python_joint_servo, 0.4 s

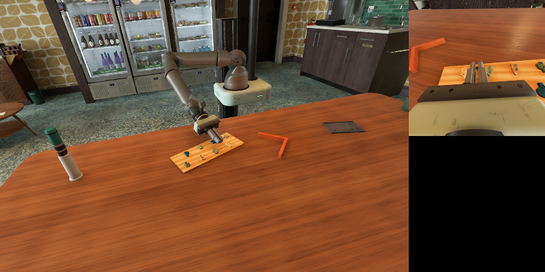R joints 100 82 64 117 43 7 40, 515 -253 47, 87 33 -37, 36 -93 0, 6. Torso joints 471. Base. Camera 1220 -443 522, -84 15 -53, 22 97 -8
arm.servo_j([1.753, 1.433, 1.110, 2.043, 0.750, 0.115, 0.699])
arm.gripper.move(0.006)
torso.move(0.471)
base.move(0.000, 0.000, 0.000)

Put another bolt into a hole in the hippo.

arm.servo_j([1.689, 1.430, 1.086, 1.940, 0.692, 0.170, 0.780])
arm.gripper.move(0.003)
torso.move(0.475)
